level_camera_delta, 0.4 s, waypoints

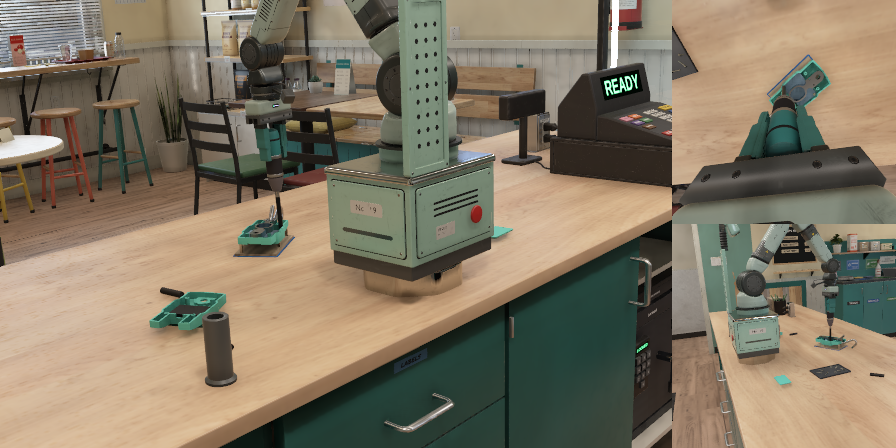R -157 341 1921, 4 100 0, -69 3 -72, 36. Camera 552, -1 26 97, 100 5 0

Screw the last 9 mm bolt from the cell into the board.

R494477498500500501464
